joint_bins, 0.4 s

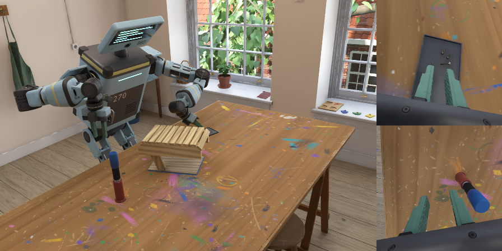R joints 145 77 -107 110 -80 99 -81, 424 -428 280, 0 0 -100, 91 41 0, 35. L joints 97 36 -103 118 -133 115 159, 422 259 58, 24 63 -74, 95 -30 6, 20. Torso joints 419. Base. Camera 1550 -1178 868, -59 70 -40, 78 63 -6

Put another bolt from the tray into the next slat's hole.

128 128 128 128 128 128 128 81 134 122 110 120 134 124 130 45 128 128 128 128
